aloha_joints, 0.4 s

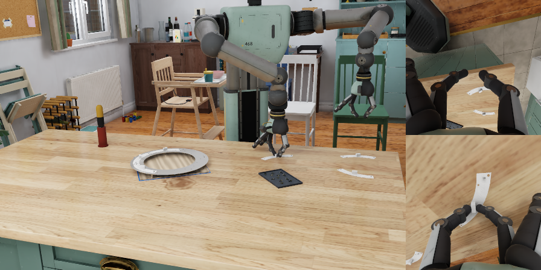R joints 85 12 -115 84 -64 -3 -50, 512 -46 20, 0 0 -100, -84 -54 0, 7, tips 0 -13 145, 23 102 129, 0 12 147, -23 103 129. L joints 103 63 -118 114 -72 -1 3, 451 350 133, 0 0 -100, 72 70 -1, 20, tips 0 20 145, 23 -102 129, 0 -18 147, -23 -102 129. Torso joints 749. Base. Camera 2177 -644 622, -94 17 -28, 18 98 -4
[1.803, 1.100, -2.067, 1.983, -1.263, -0.016, 0.056, 0.16, 0.000, 0.020, 0.145, 0.023, -0.102, 0.129, 0.000, -0.018, 0.147, -0.023, -0.102, 0.129, 1.477, 0.209, -2.004, 1.469, -1.112, -0.052, -0.872, 0.06, 0.000, -0.013, 0.145, 0.023, 0.102, 0.129, 0.000, 0.012, 0.147, -0.023, 0.103, 0.129, 0.749, 0.000, 0.000, 0.000]

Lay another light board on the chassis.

[1.803, 1.100, -2.067, 1.983, -1.263, -0.016, 0.056, 0.16, 0.000, 0.020, 0.145, 0.023, -0.101, 0.130, 0.000, -0.018, 0.147, -0.023, -0.102, 0.129, 1.477, 0.209, -2.004, 1.469, -1.112, -0.052, -0.872, 0.00, 0.000, -0.005, 0.143, 0.023, 0.097, 0.133, 0.000, 0.000, 0.142, -0.023, 0.097, 0.134, 0.749, 0.000, 0.000, 0.000]
